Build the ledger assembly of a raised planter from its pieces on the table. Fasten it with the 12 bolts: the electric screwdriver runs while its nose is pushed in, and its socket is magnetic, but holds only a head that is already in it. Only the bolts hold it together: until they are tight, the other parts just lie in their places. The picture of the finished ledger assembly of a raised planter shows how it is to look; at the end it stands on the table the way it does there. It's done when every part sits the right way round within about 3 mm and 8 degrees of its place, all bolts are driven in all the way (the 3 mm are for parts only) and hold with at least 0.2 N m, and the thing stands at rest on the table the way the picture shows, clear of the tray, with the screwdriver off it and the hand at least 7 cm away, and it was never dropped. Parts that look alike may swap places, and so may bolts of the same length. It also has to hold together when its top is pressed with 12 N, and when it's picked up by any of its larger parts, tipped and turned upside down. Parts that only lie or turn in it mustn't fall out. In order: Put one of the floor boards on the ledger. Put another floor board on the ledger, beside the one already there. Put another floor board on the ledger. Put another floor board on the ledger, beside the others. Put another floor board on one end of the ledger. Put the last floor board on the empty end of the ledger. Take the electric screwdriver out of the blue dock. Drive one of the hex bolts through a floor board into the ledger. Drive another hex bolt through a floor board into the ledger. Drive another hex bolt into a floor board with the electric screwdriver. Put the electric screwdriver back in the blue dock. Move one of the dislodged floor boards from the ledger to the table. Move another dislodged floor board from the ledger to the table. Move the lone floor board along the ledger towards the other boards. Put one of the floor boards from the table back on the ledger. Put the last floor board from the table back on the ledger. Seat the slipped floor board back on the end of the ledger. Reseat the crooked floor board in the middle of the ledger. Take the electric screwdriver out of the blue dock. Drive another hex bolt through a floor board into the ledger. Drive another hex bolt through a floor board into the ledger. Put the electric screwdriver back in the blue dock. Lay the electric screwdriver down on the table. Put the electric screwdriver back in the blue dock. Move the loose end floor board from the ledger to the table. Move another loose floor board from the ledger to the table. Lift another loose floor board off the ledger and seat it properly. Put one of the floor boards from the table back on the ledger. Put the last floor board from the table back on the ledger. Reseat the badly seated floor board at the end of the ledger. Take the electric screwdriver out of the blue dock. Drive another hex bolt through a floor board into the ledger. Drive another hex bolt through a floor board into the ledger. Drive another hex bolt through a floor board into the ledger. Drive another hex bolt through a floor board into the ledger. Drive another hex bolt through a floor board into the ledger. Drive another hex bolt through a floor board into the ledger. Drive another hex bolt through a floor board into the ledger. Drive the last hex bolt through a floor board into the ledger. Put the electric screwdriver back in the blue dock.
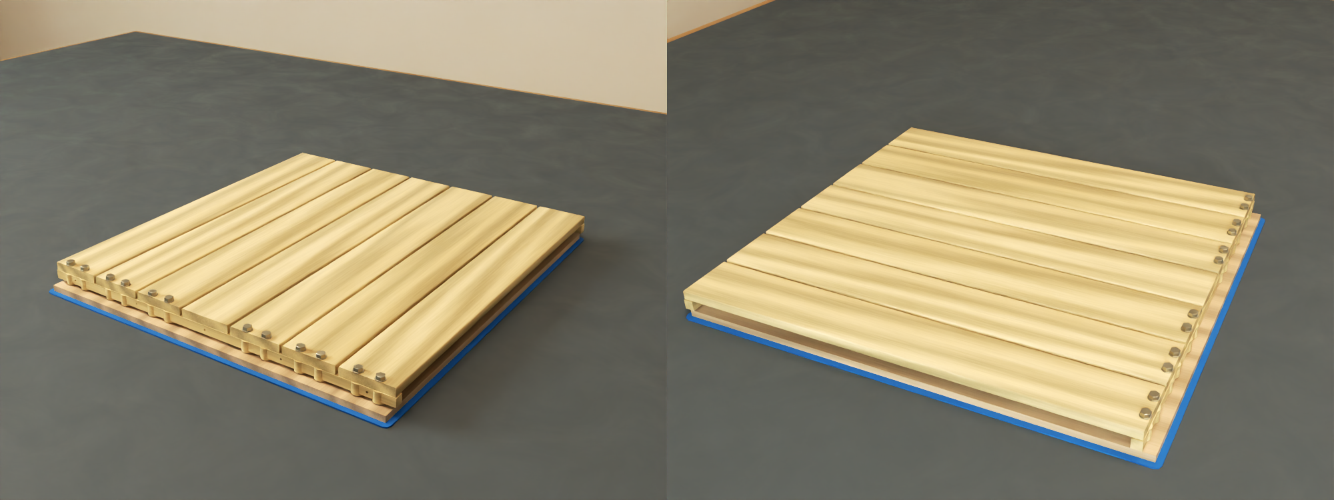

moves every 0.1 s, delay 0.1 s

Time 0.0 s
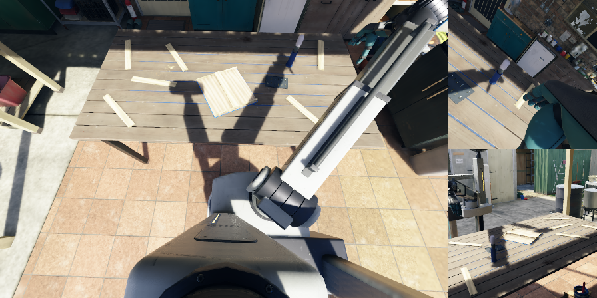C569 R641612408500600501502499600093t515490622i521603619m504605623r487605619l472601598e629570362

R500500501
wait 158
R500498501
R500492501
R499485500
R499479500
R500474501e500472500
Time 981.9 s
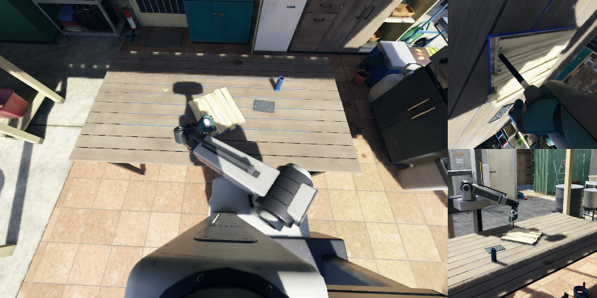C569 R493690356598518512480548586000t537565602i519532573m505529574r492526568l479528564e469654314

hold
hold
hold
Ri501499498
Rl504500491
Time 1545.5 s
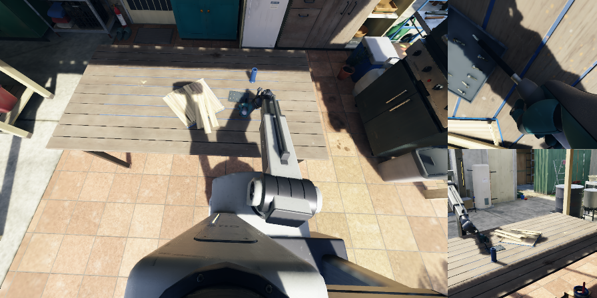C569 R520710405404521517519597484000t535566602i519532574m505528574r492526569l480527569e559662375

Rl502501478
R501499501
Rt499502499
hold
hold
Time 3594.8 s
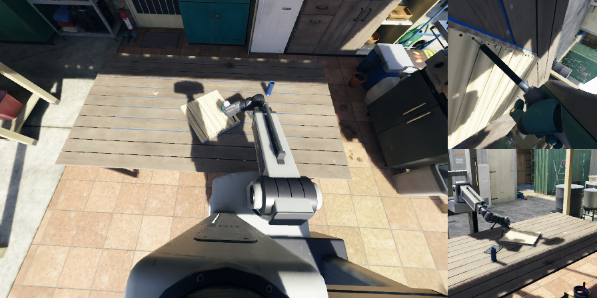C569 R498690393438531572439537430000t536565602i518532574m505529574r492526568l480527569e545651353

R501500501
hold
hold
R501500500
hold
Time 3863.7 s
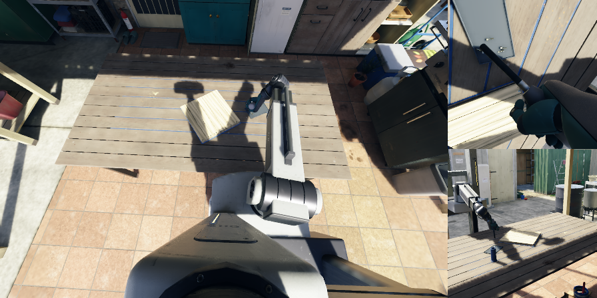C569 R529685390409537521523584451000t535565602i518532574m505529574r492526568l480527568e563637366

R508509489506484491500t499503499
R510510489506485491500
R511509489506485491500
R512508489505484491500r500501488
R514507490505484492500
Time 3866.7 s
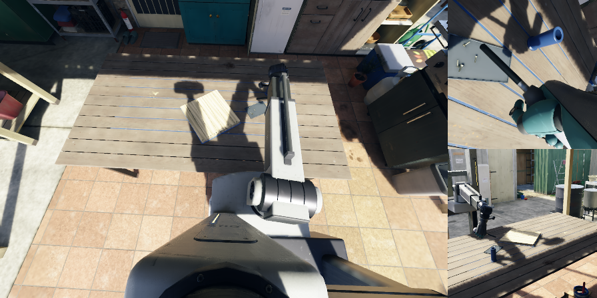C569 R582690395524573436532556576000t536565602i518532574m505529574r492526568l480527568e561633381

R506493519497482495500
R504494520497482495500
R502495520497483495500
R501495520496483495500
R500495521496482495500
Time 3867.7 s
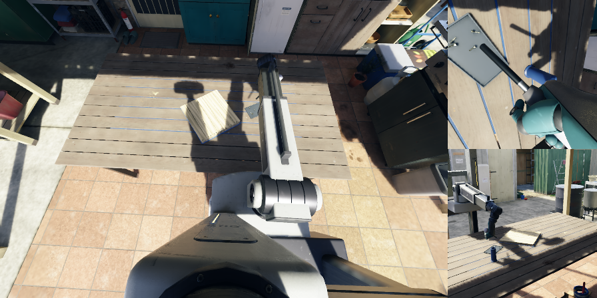C569 R582684418575553460491568573000t535566601i518532574m505529574r492526568l481527568e549634395

R492499518495483495500
R491502518495483495500
R490503518495483494500
R487504517494483494500
R485506516494483494500
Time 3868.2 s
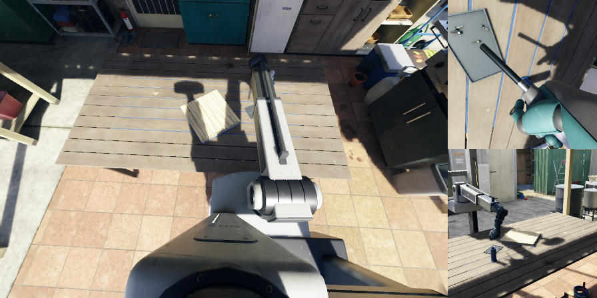C569 R577685428589541479479576561000t535565601i518532574m505529574r492526568l481527568e541638399

R485509515494484495500t499502500
R484510515494484495500
R484511515494484494500
R484514513494484494500
R483516511493484494500
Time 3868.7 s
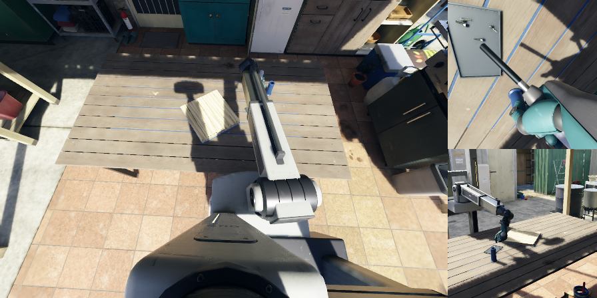C569 R569691436596528503473586544000t535565602i518532574m505529574r492526568l481527568e531646402

R482516510493484494500t499502498
R481517509494484494500
R480518509494484493500
R479520508493484493500t499502499
R480521507493485493500
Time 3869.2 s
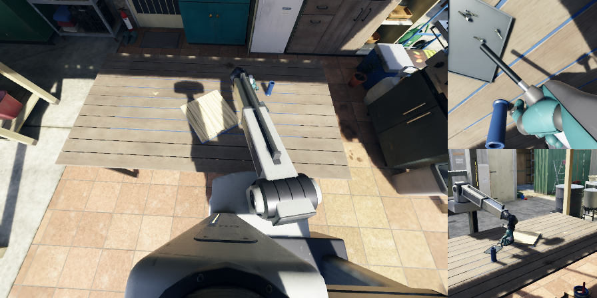C569 R558700442594517529476594524000t535565601i518532574m505529574r492526568l481527568e520658401

R482521504494486494500
R490512502496491497500
hold
hold
hold
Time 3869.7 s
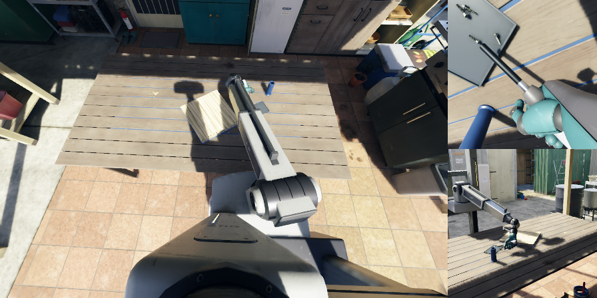C569 R553706444590513541479597516000t535565602i518532574m505529574r492526568l481527568e516664399

hold
R500501500500500500500
R497506500499498499500
R495509501498496498500
R497506501
Rr499501488
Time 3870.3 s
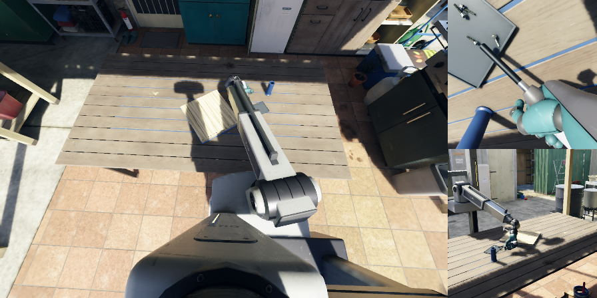C569 R551709444589511544481597514000t535565602i518532574m505529574r492526568l481527568e515667399

hold
hold
hold
Rr500501488
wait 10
Rt498502499
hold
hold
hold
hold
hold
hold
R502500500t499502499
R505501499500501501500
R507501499500502500500r500501488
R507501499499503500500
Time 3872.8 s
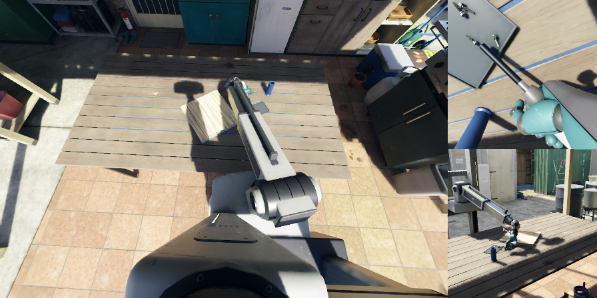C569 R553709444590511542482597514000t535565602i518532574m505529574r492526568l481527568e516667399

R506501499
R506501499500502500500
R506501499500502500500
R504501499
R502501499
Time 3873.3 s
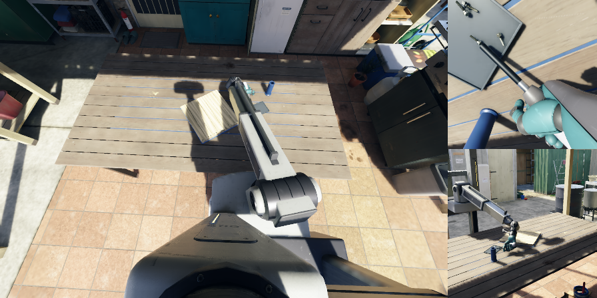C569 R555710443591510539483597514000t535565602i518532574m505529574r492526568l481527568e517668400

R501501500
R501501501
R502501500
R502501500l501500480
R501501500
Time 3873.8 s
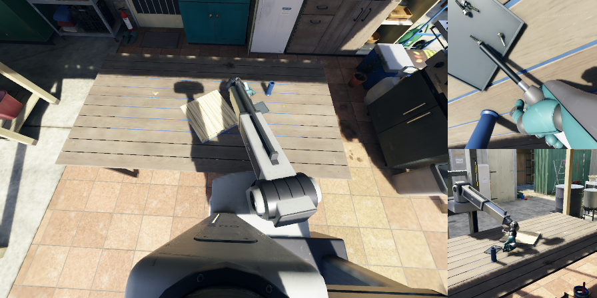C569 R556711443591510539483597514000t535565602i518532574m505529574r492526568l481527568e518669400

R501501500
R501502500
hold
R500502500
Rl502501479
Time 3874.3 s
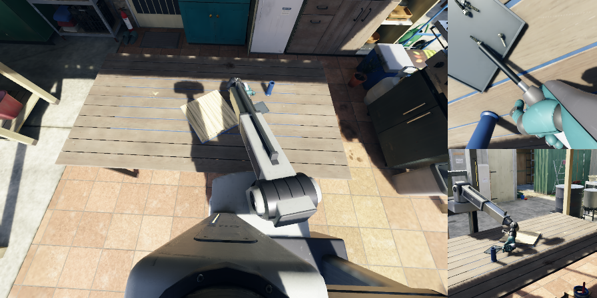C569 R556712443591511539483598514000t535565602i518532574m505529574r492526568l480527568e518670400

R501500500500500500500t499503499
hold
hold
Rt499503498
hold
hold
R500500501501500501500
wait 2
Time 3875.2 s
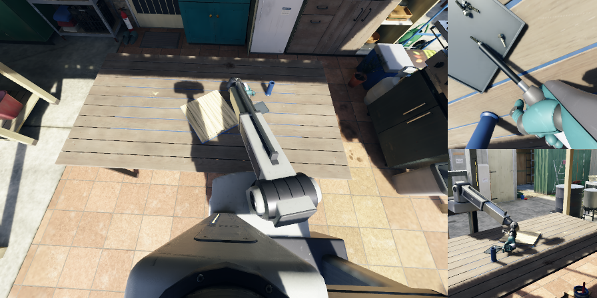C569 R556712443591511539483598513000t535565602i518532574m505529574r492526568l481527568e518669401

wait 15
R502499498
R503499494
R504500491r500501489
R504500491
R504500493501501501500
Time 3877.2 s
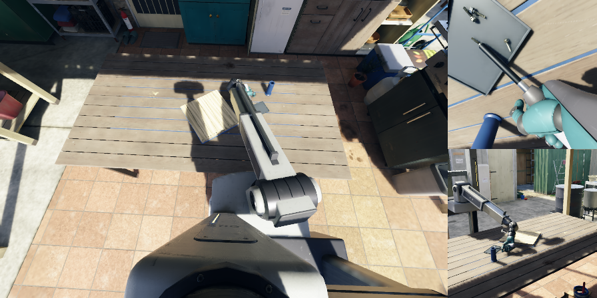C569 R557712439591511539483598513000t535565602i518532574m505529574r492526568l481527568e519669397

R504500494
R504500493501500500500
R504500492
R504500492
R504501493
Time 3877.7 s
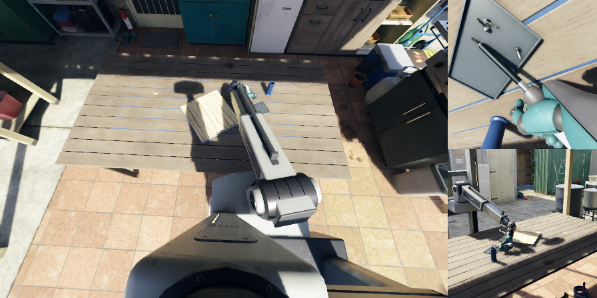C569 R559712436592511539483598514000t535565602i518532574m505529574r492526568l481527568e520669393

R504501493r499501489
R503500493
R503500494
hold
hold
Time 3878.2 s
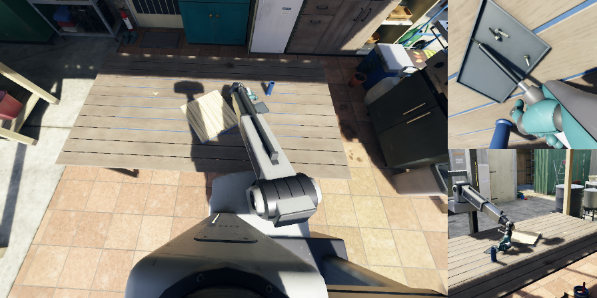C569 R560712433592511538483598514000t535565602i518532574m505529574r491526568l480527568e521669390

hold
hold
hold
Rr500501489
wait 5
Rr501501488
hold
Rl502500480
hold
hold
Rt498503498r500501489
hold
hold
hold
Rr499501488
hold
R500501499501498501500
R498500499501497500500t499502498
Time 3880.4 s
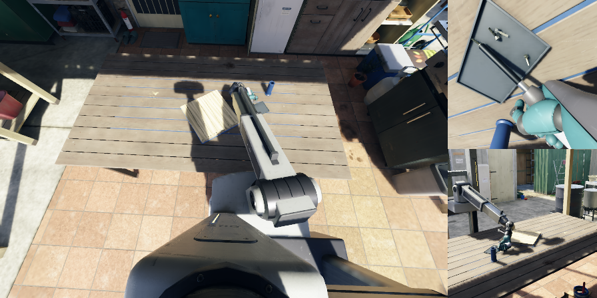C569 R560712433591511539482598513000t535566602i518532574m505529574r491526568l480527568e521669390

R499499498502498498500
R500498498503500495500
R501500499501499500500t499502499
R500504501497496508500r500501489
R500503501498496507500
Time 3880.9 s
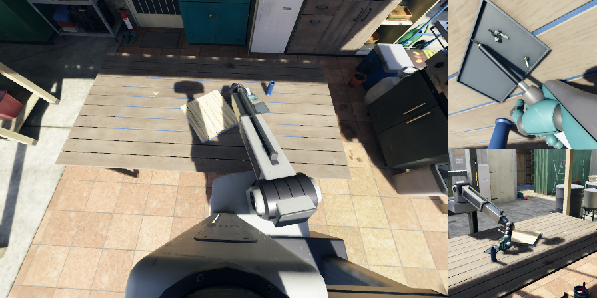C569 R559712433590513541480597512000t535565601i518532574m505529574r491526568l480527568e521668390

R502499500502499500500
R501498500503501497500t499502500l502501480
hold
R501500500
hold
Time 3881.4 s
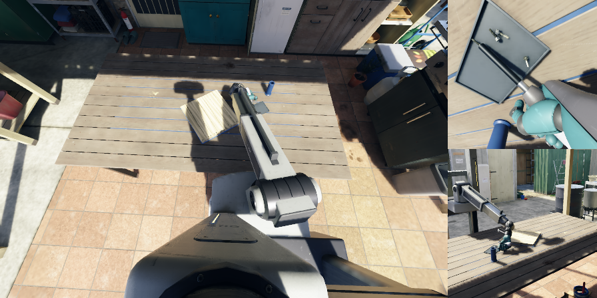C569 R559712433591511541482597513000t535565601i518532574m505529574r492526568l480527568e521669389

Rr500501489
Rt499503498
hold
hold
hold
Rt499503498
hold
hold
Rt499503498
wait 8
Rl501500480
Rt499503499
R502500500501500500500
R502500500501501500500
R502500499l502501480
R501499499
R501498499
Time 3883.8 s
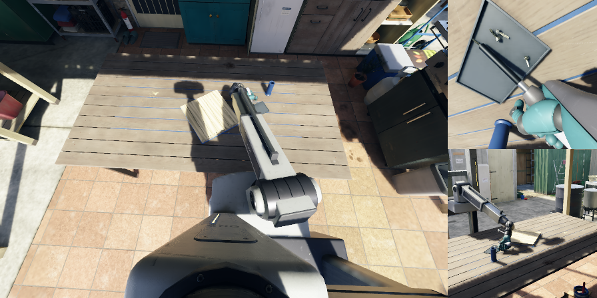C569 R559711432591511540482598514000t536565602i518532574m505529574r492526568l480527568e521669389

R501497499501499500500
R501497499r500501488
R501498499
R501498499
R501498499
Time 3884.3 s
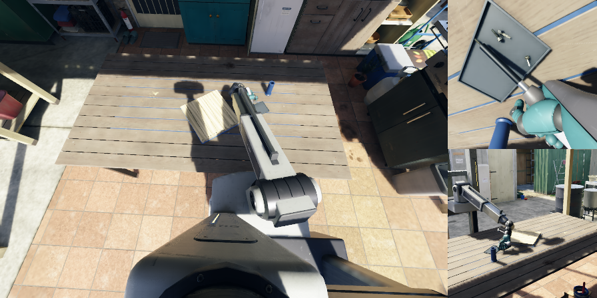C569 R559710432591510540483597514000t536565602i518532574m505529574r492526568l480527568e521668389

hold
hold
Rt498503498
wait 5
Rt499502499
hold
hold
hold
hold
R500499501
R500497503l502501480
R500494505
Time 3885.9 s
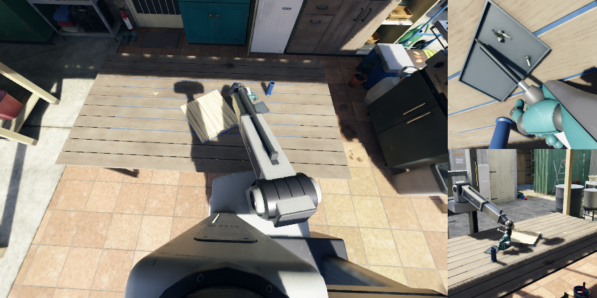C569 R559710432591510541483597514000t535566602i518532574m505529574r492526568l481527568e521667389

R501494507
R502495509
R502497509
R501498506t499501499
Rr500501489
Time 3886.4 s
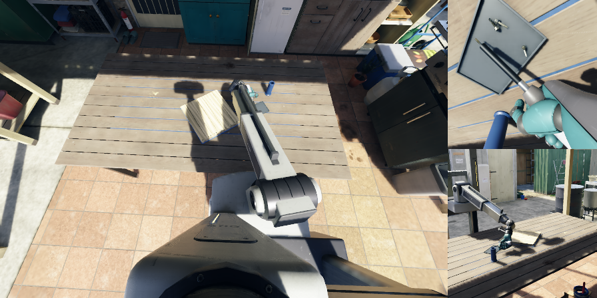C569 R559708436591510541483597514000t535566602i518532574m505529574r492526568l481527568e521666392

hold
hold
R501500500
hold
Rt499502500
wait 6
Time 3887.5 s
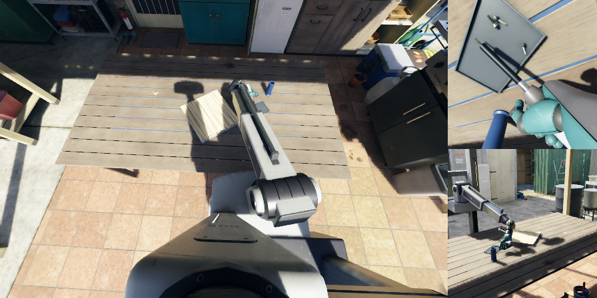C569 R559708436591510541483597514000t535565602i518532574m505529574r491526568l480527568e521666392

Rt498502498
Rr499501489
hold
Rt499502499
Rl501500480
hold
hold
hold
hold
hold
Rr500501488l502501480
hold
hold
hold
hold
hold
hold
Rt499503499
hold
hold
hold
hold
Rr500501489
Rl502501480
Rt499502498
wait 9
Rt499502500
hold
Rl501501481
hold
hold
hold
R500498500500500501500t498502498
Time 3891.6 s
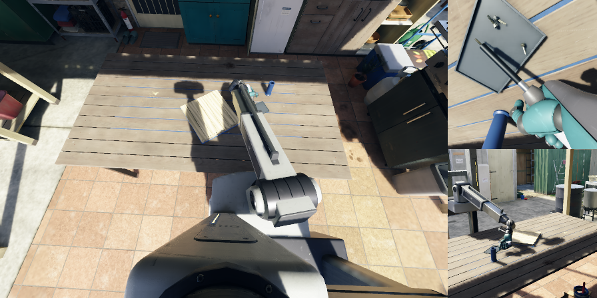C569 R559708436591510541483597514000t536565602i518532574m505529574r492526568l480527568e521666392

R496491497502501502500
R491484494505502504500
R485482489507504505500
R478481484509505506500l502501480
R470479479511505507500t499502499
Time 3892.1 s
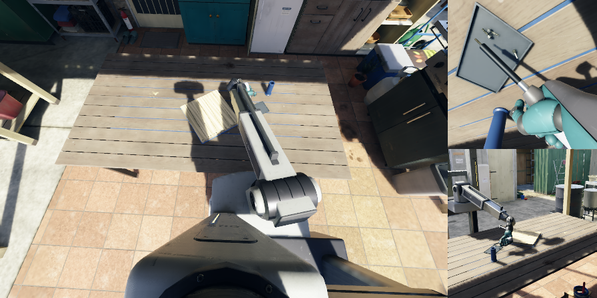C569 R552700432592512537477594525000t535565601i518532574m505529574r492526568l480527568e516659386

R466479475511505507500
R464482472511506506500
R465485472510506506500
R463486471510505506500
R461488470510505506500
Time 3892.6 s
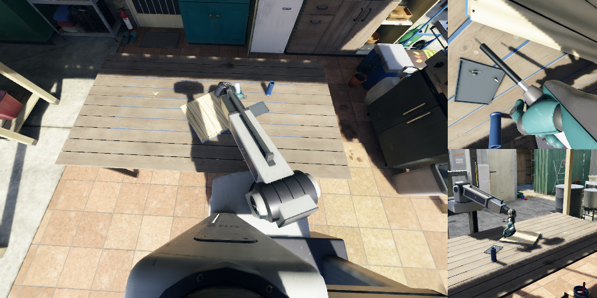C569 R531690414594516531470582548000t535565601i518532574m505529574r492526568l481528568e502650368

R463490469510505506500
R465491467510505506500
R466491465510505506500
R466492463509505506500
R466493462509506506500
